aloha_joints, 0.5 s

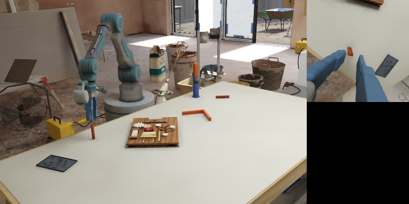R joints 57 27 94 0 47 88, 371 -515 119, 12 -17 -98, 57 -80 21, 34. Torso joints 16. Base. Camera 1691 -1250 713, -71 62 -34, 67 74 -5
[0.989, 0.478, 1.636, 0.006, 0.818, 1.531, 0.38, 0.016, 0.000, 0.000, 0.000]

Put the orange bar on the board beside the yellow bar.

[0.808, 0.527, 1.610, -0.494, 0.930, 1.932, 0.38, 0.016, 0.000, 0.000, 0.000]
